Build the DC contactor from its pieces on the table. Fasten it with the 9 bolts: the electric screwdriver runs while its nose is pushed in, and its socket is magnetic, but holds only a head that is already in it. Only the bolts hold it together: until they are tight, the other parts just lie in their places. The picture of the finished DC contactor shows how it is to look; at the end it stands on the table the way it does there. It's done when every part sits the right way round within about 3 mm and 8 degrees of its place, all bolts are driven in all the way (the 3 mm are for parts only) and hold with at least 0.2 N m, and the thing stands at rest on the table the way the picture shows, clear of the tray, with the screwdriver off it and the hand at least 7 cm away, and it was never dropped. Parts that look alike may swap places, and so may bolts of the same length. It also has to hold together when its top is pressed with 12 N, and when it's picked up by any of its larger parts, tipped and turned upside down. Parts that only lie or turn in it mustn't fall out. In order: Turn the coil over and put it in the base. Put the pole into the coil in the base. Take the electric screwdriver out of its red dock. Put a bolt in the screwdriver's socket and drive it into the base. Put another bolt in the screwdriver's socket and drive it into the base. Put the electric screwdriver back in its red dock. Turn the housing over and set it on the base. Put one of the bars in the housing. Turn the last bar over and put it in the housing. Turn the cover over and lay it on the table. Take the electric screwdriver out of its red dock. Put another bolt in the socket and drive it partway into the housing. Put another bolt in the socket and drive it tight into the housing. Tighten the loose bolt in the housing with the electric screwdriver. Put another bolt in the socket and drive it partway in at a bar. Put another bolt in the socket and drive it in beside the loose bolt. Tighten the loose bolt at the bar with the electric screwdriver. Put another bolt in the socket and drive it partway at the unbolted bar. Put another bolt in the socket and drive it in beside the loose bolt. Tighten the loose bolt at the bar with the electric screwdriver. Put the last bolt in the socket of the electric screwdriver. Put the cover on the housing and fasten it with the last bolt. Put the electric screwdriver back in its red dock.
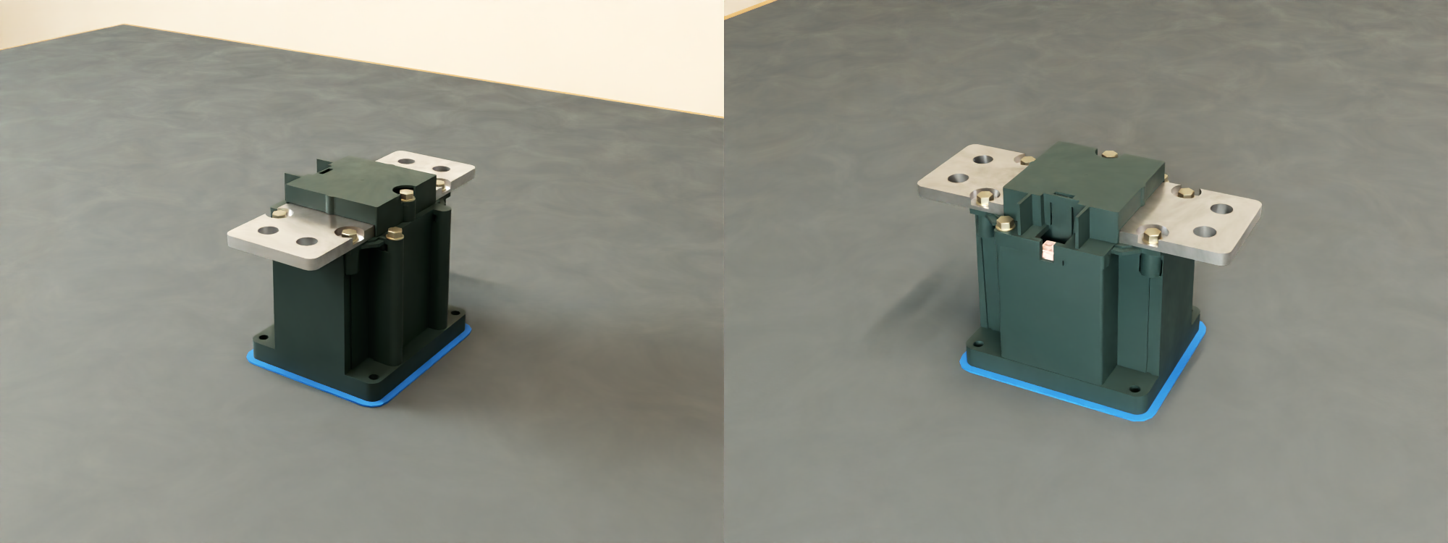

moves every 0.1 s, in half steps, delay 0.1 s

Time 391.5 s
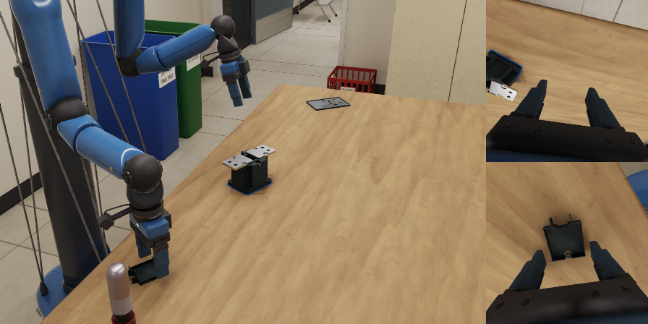C528 R446683473500600501443499582076e391616531 L496645628525596490537500593066e408616644

R500508500
hold
R500500500
hold
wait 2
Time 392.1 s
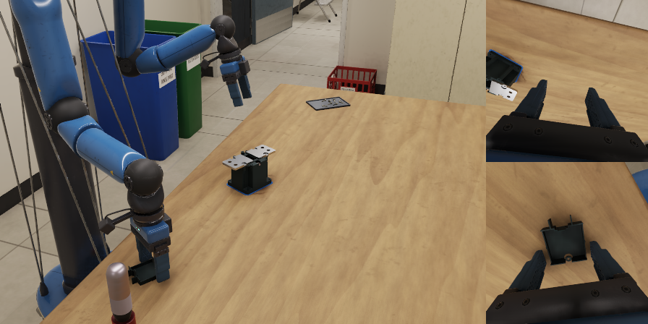C528 R446685473500600501443499582076e391616530 L496645628525596490537500593066e408616644

R500500500500500500460
R500500500500500500460
R500498500500500500460
hold
R500500500500500500460
R500500500500500500460
R500500500500500500490
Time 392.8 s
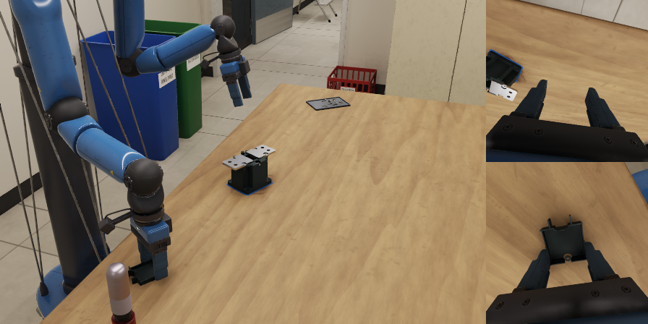C528 R446685473500600501443499582059e391616530 L496645628525596490537500593066e408616644

R500500500500500500490
R500500500500500500490
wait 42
R500498500 L498500499
R498488501 L496500493497498503500
R499476504502500499500 L492498488490496509509
R502464512505498496500 L488498481483494514500
R503456522506494492500 L483498472477492520500
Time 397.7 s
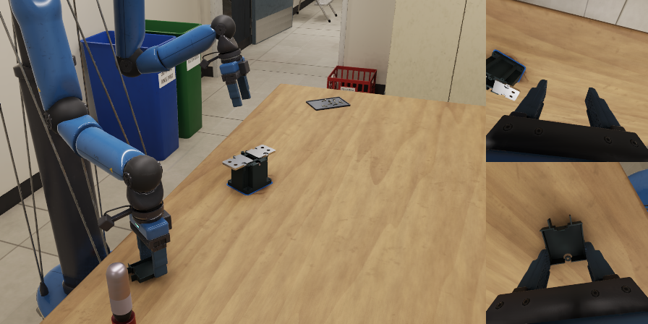C528 R446681474501600502443499582059e390616531 L495645626521597486535506594066e409617644

R505452538510490484500 L479498465470488526500
R513450555516486478500 L477498459465486530500
R515454571523482472500 L474498458464486532500
R517460583526478469500 L473498458466486533500
